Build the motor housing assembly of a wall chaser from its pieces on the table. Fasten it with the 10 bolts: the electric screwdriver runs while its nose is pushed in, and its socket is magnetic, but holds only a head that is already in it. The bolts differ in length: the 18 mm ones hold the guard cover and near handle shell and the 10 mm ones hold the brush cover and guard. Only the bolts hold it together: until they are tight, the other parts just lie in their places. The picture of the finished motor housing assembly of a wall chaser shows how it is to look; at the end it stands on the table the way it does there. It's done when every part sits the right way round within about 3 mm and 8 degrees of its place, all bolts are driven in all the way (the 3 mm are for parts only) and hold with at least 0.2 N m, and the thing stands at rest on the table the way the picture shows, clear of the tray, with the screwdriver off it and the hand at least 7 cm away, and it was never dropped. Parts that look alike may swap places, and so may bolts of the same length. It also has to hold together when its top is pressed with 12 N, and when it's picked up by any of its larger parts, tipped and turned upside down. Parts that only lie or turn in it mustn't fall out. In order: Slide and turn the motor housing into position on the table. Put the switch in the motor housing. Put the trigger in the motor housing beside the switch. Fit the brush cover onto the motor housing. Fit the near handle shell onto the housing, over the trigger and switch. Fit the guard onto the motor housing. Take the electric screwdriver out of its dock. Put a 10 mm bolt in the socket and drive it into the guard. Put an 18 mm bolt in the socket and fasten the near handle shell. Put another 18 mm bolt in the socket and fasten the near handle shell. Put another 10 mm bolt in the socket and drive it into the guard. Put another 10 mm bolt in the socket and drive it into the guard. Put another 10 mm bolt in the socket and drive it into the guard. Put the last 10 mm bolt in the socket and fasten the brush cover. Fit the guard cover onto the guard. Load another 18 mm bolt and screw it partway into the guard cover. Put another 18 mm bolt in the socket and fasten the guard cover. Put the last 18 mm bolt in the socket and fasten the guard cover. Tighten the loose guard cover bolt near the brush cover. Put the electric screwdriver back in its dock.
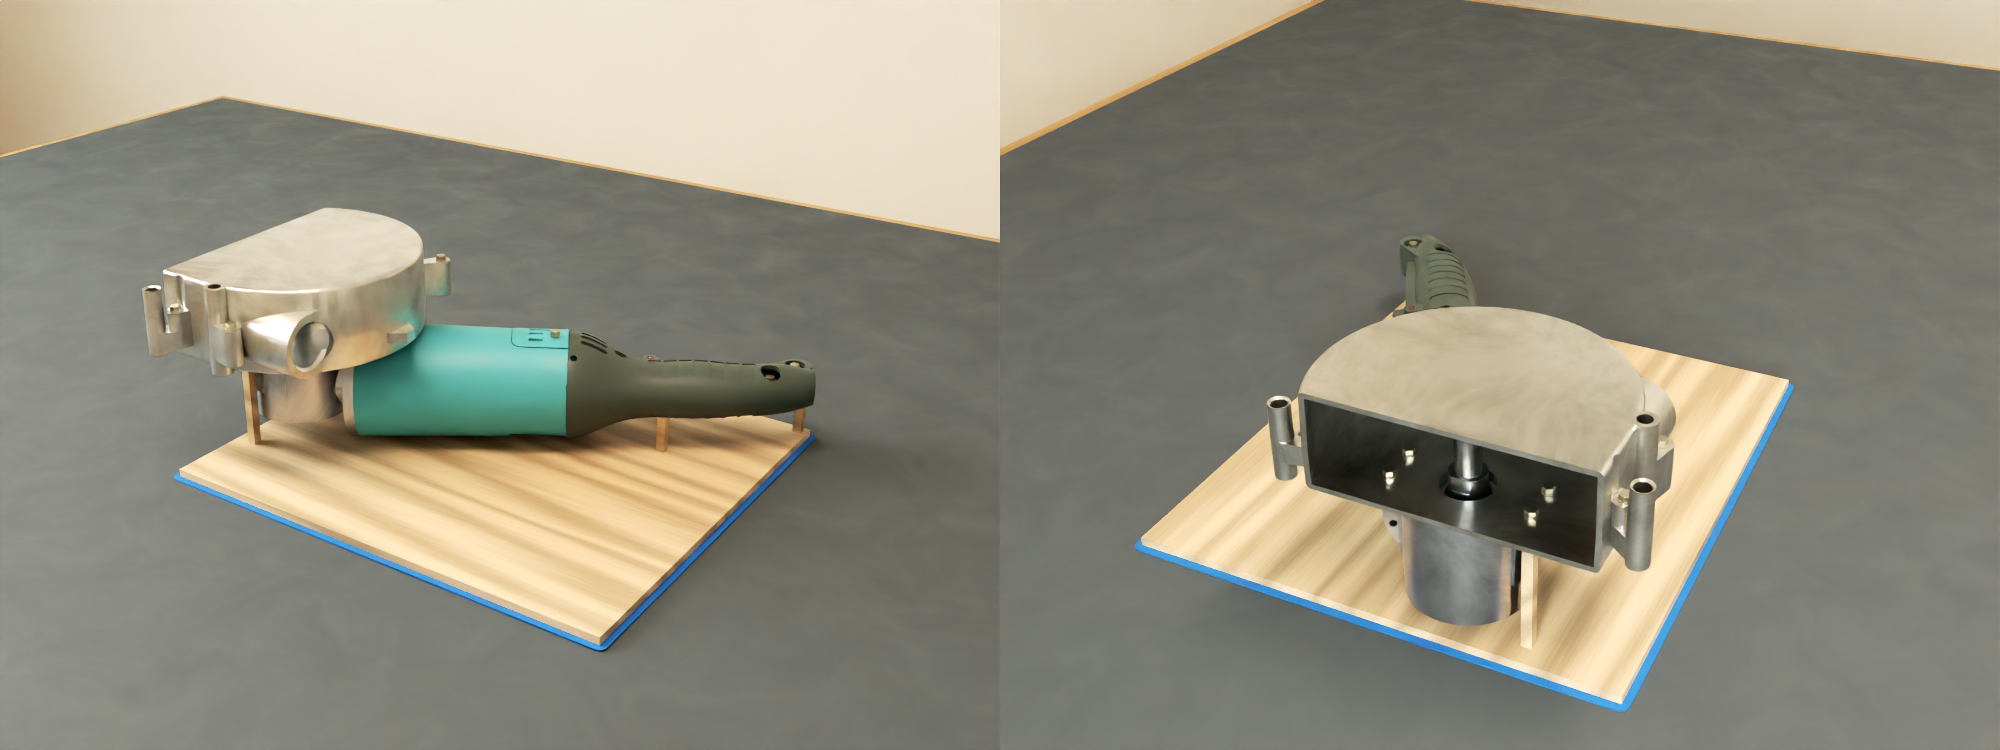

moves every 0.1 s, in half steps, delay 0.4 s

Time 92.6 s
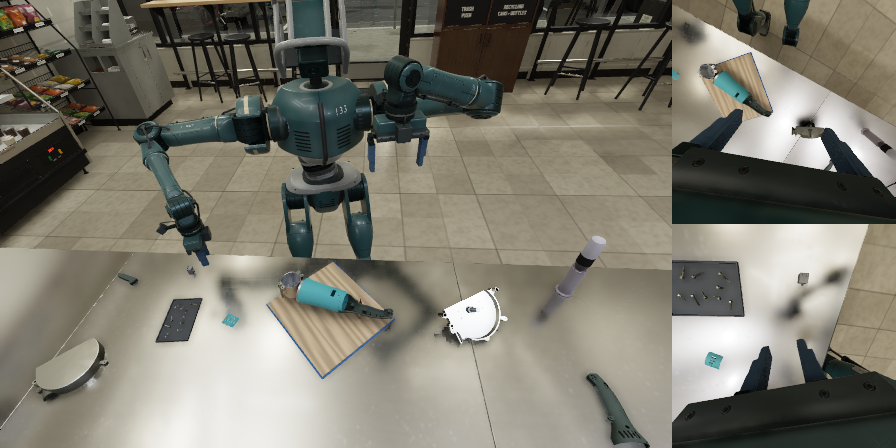C541 R382691427501600501480500598033e347613487 L532610423500600500599500514110e591584458

R460536514500502500500
R477536508500500500503
R490534502
R498526501500500500496
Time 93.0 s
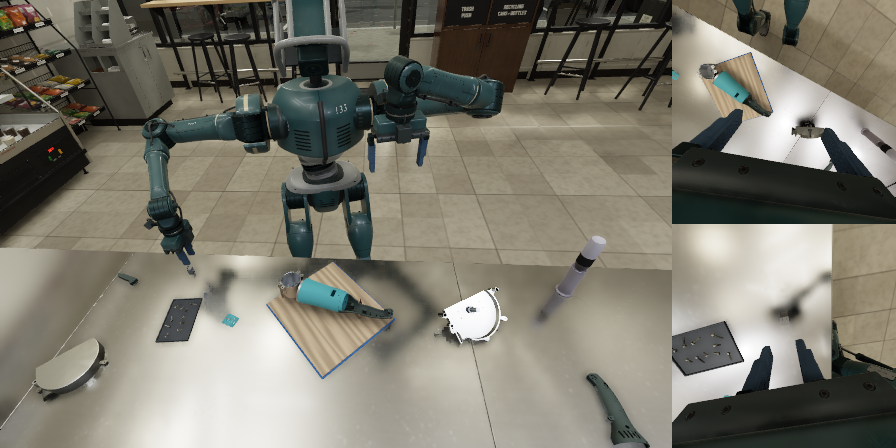C541 R366696432501600500503499600033e348615499 L532610423500600500599500514110e592584459

R500516500
R500508500
hold
hold
